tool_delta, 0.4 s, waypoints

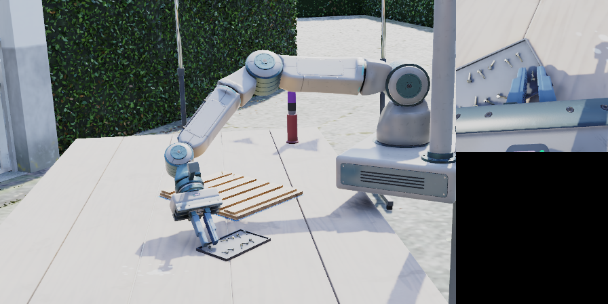R -67 550 1349, 31 65 -70, -91 0 -40, 14. Base. Camera 574, -1 25 97, 100 4 0

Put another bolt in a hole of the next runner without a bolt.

R495499503499499501500 B500500500
